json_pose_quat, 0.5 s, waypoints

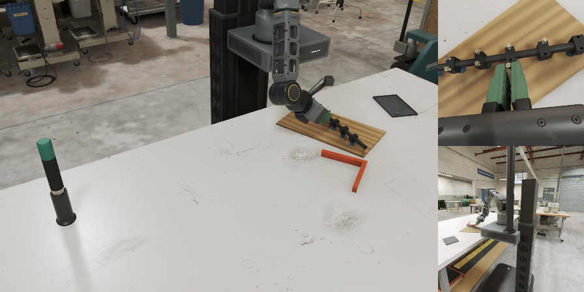R 505 -116 68, 12 80 -59, 99 -15 0, 6. Base. Camera 1317 -970 732, -71 41 -57, 50 86 -1
{"arm": {"position": [0.505, -0.116, 0.068], "rotation": [0.296, -0.675, -0.581, -0.345], "gripper": 0.006}, "base": [0.000, 0.000, 0.000]}

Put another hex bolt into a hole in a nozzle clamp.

{"arm": {"position": [0.507, -0.099, 0.057], "gripper": 0.000}}
